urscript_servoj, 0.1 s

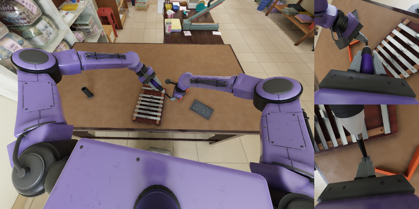R joints 96 16 55 81 -55 -54 161, 530 -22 60, 1 23 -97, 100 -5 0, 2. L joints 105 41 55 92 -22 -51 62, 536 93 171, -1 -64 -77, -51 67 -55, 31. Torso joints 767. Base. Camera 115 12 704, 47 9 -88, 19 -98 0
servoj([1.6728, 0.2790, 0.9565, 1.4101, -0.9528, -0.9485, 2.8145]) # right
rq_move(251) # right
servoj([1.8389, 0.7219, 0.9549, 1.6041, -0.3890, -0.8900, 1.0846]) # left
rq_move(171) # left
set_torso([0.767])
set_base([0.000, 0.000, 0.0000])

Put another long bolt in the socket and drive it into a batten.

servoj([1.6665, 0.2695, 0.9609, 1.3940, -0.9479, -0.9476, 2.8089]) # right
rq_move(255) # right
servoj([1.8434, 0.7171, 0.9487, 1.6063, -0.3948, -0.8882, 1.0929]) # left
rq_move(198) # left
set_base([0.000, 0.000, 0.0001])
